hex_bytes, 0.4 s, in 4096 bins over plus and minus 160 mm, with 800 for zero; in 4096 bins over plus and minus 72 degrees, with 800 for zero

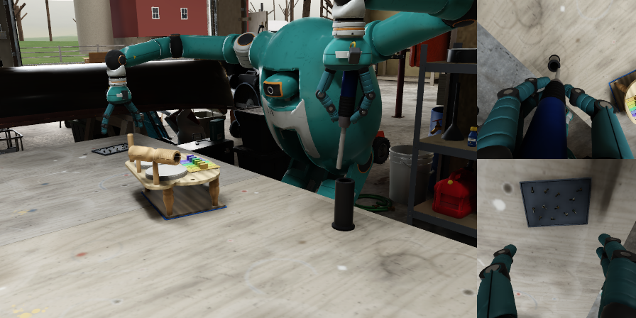R -429 286 1526, 0 100 0, 66 0 75, 126, tips 0 -73 146, 12 73 147, -12 72 147. L 206 145 842, -1 100 1, -99 -1 12, 18, tips 0 18 145, 12 -17 146, -12 -17 147. Base. Camera 383, -1 26 96, 100 3 0

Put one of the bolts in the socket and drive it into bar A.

8148118358008008006BB80099A82F8006BF83A8006C883A604AA37E97C37A5732FA980080080080080E7FE800800800800800800
